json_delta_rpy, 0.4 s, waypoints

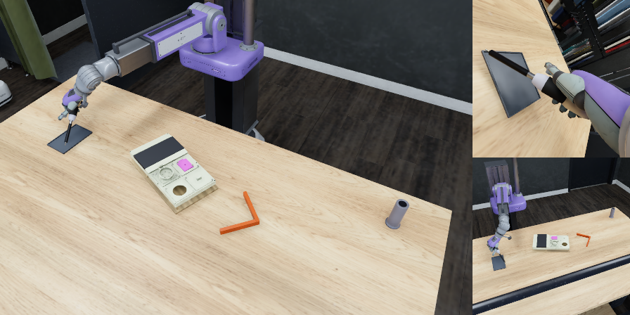R 682 -208 69, -21 -9 -97, 44 -90 -2, 0, tips 66 95 79, 21 41 85, 5 34 80, -11 32 76, -27 39 72. Base. Camera 1405 922 1021, -62 -34 -71, -50 87 1

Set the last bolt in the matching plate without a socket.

{"arm": {"position": {"x": 58.8, "y": 95.1, "z": 68.5}, "rotation": {"roll": -8.8, "pitch": 7.4, "yaw": 21.5}, "thumb": {"thumb_x": -1.1, "thumb_y": 0.7, "thumb_z": 0.5}, "index": {"index_x": 0.1, "index_y": -1.4, "index_z": -4.1}, "middle": {"middle_x": 0.1, "middle_y": -0.8, "middle_z": -5.8}, "ring": {"ring_x": 0.0, "ring_y": -0.6, "ring_z": -4.5}, "little": {"little_x": 0.1, "little_y": -0.5, "little_z": -2.0}}}
